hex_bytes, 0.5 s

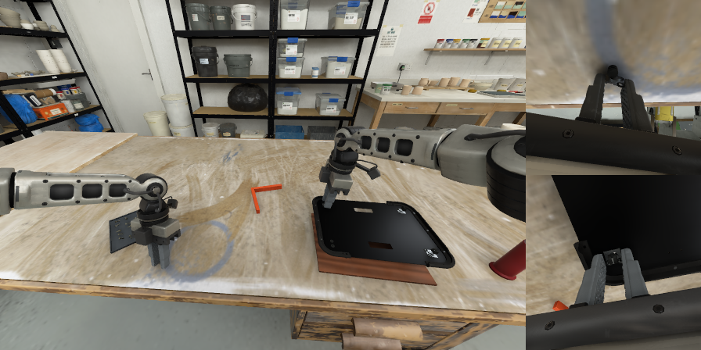R 202 384 423, -8 100 1, -12 0 -99, 20. L -276 464 271, -1 93 -37, 96 -10 -28, 20. Base. Head 14 34. Camera 482, 0 56 83, 100 0 0

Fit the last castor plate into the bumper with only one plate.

7D48315D07DC83A679BA377599E5AF85F7DB907D7D800800800800800
